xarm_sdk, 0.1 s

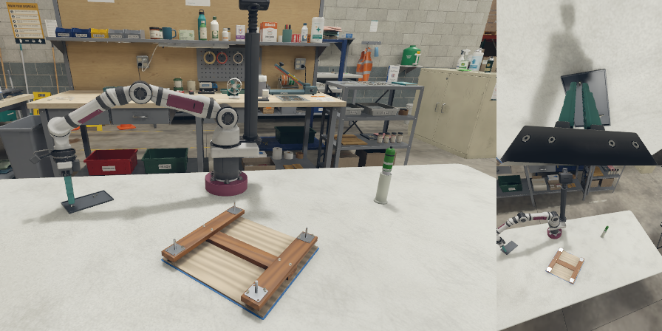R 114 -538 792, 13 1 -99, -93 -34 -12, 11. Camera 1093 -66 1278, -92 13 -36, 13 99 2
arm.set_servo_cartesian([114.4, -537.7, 791.6, -173.0, -1.8, -70.2])
arm.set_gripper_position(116)

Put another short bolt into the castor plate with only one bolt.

arm.set_servo_cartesian([116.8, -542.8, 785.6, -173.0, -1.8, -70.2])
